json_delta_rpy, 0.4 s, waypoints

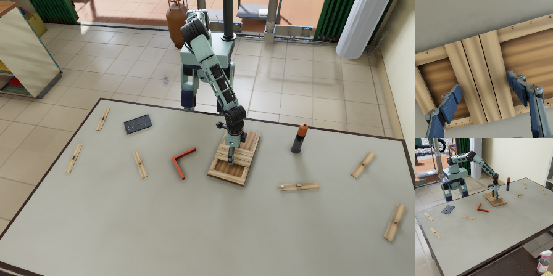R 556 293 29, 1 0 -100, -99 12 -1, 91. Base. Camera 1197 402 1025, -57 -21 -80, -25 97 -8

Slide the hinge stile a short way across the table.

{"arm": {"position": {"x": -5.2, "y": -0.1, "z": -1.0}, "rotation": {"roll": -0.1, "pitch": 0.3, "yaw": 0.0}, "grip": 0.58}}
